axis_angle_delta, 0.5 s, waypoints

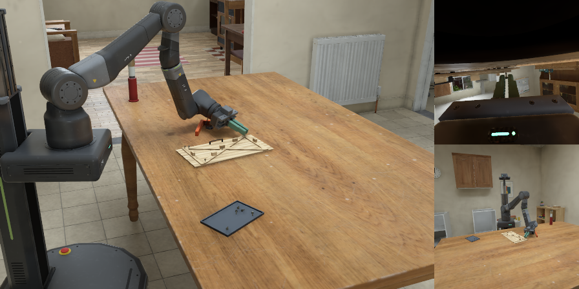R 647 187 790, 75 -57 -33, 61 79 0, 6. Base. Camera 490 -1420 1420, 3 92 -39, 100 -3 0

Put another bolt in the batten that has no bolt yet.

position: 0.2 0.2 -0.1; gripper: 0.0
base: 0.0 0.0 0.0
